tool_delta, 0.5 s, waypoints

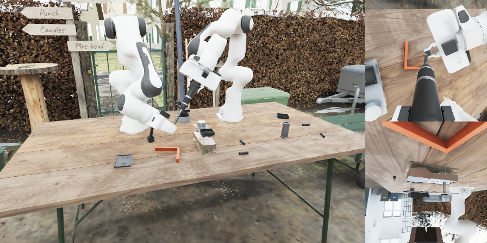R -58 408 1045, 70 57 43, -53 0 85, 2. L 53 231 1118, -47 83 -30, -86 -50 -4, 33. Camera 575, 0 34 94, 100 0 0

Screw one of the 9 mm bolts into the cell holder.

R499500499500500500498 L502500509500500500490
